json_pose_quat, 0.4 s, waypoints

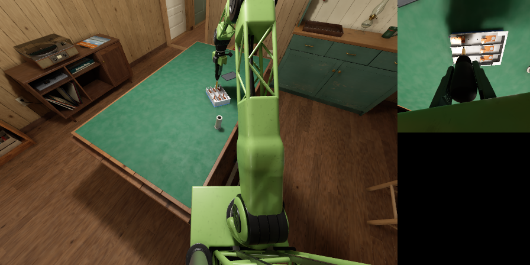R 992 49 184, 1 -1 -100, -86 -50 0, 37. Base. Head 0 54. Camera 13 195 773, 59 0 -81, 0 -100 0
{"arm": {"position": [0.992, 0.049, 0.184], "rotation": [0.003, 0.867, -0.498, 0.005], "gripper": 0.037}, "base": [0.000, 0.000, 0.000], "head": [-0.001, 0.944]}

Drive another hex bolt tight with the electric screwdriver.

{"arm": {"position": [0.984, 0.073, 0.197], "rotation": [0.003, 0.868, -0.497, 0.004], "gripper": 0.000}}
